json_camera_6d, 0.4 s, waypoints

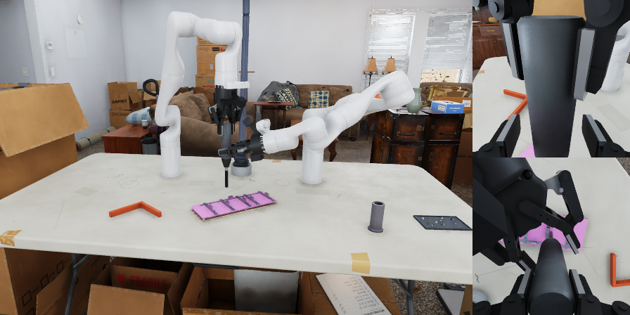R -35 -100 1186, -1 96 28, -80 16 -58, 37. L -29 -28 1205, -89 15 43, 39 -25 89, 64. Camera 542, 0 -96 -28
{"right": {"position": [-0.035, -0.100, 1.186], "rotation": [0.603, 0.225, -0.765, -0.797, 0.163, -0.581], "gripper": 0.037}, "left": {"position": [-0.029, -0.028, 1.205], "rotation": [-0.241, -0.956, -0.169, 0.388, -0.255, 0.886], "gripper": 0.064}}

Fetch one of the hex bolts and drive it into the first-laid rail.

{"right": {"position": [-0.034, -0.102, 1.185], "rotation": [0.594, 0.225, -0.772, -0.804, 0.160, -0.572], "gripper": 0.000}, "left": {"position": [-0.024, -0.028, 1.202], "rotation": [-0.241, -0.956, -0.170, 0.387, -0.255, 0.886], "gripper": 0.063}}
